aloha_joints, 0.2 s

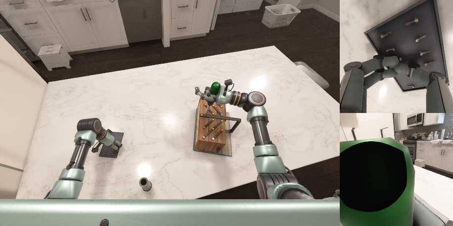R joints 14 15 85 100 -72 12, 572 -115 304, 33 94 -3, 94 -34 -3, 0, tips 0 6 137, 12 -31 60, -12 -31 62. L joints 1 16 87 25 -87 -124, 431 296 6, 3 -17 -98, 55 83 -13, 0, tips 0 6 128, 12 -5 129, -12 -5 130. Torso joints 795. Base. Head 0 56. Camera 125 1 785, 56 0 -83, 0 -100 0
[0.023, 0.271, 1.515, 0.443, -1.511, -2.171, 0.00, 0.000, 0.006, 0.128, 0.012, -0.005, 0.129, -0.012, -0.005, 0.130, 0.248, 0.262, 1.479, 1.742, -1.264, 0.204, 0.00, 0.000, 0.006, 0.137, 0.012, -0.031, 0.060, -0.012, -0.031, 0.062, 0.795, 0.000, 0.000, 0.000, 0.001, 0.977]

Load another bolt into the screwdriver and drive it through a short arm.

[0.017, 0.284, 1.549, 0.457, -1.534, -2.158, 0.00, 0.000, 0.005, 0.128, 0.012, -0.004, 0.130, -0.012, -0.004, 0.130, 0.252, 0.268, 1.513, 1.736, -1.259, 0.241, 0.00, 0.000, 0.018, 0.130, 0.011, 0.011, 0.021, -0.011, 0.010, 0.020, 0.796, 0.000, 0.000, 0.000, 0.001, 0.979]
